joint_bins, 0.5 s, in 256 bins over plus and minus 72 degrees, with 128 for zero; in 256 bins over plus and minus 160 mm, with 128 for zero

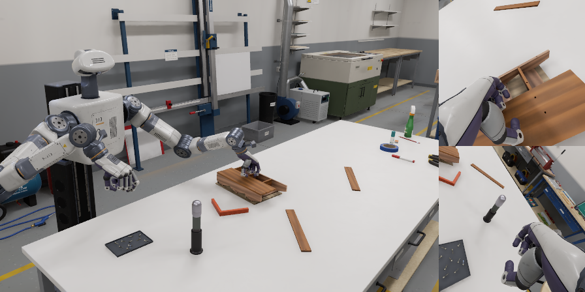R joints 45 68 -19 116 77 -85 14, 502 -340 258, 0 0 -100, 94 35 0, 17, tips 17 24 107, 17 69 107, 6 43 74, -10 41 66, -21 40 59. L joints 43 29 -17 77 14 -97 76, 664 382 69, 11 -27 -96, -38 -90 21, 27, tips 16 -18 106, 16 -76 107, 6 -43 74, -10 -41 66, -21 -39 60. Torso joints 630. Base. Camera 1280 -1193 815, -42 84 -33, 89 46 3

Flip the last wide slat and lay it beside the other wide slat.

128 128 128 128 128 128 128 45 128 128 128 128 128 128 128 128 128 128 128 128 128 128 128 133 129 127 131 130 120 128 72 128 128 128 128 128 128 128 128 128 128 128 128 128 128 128 128 128 128 128
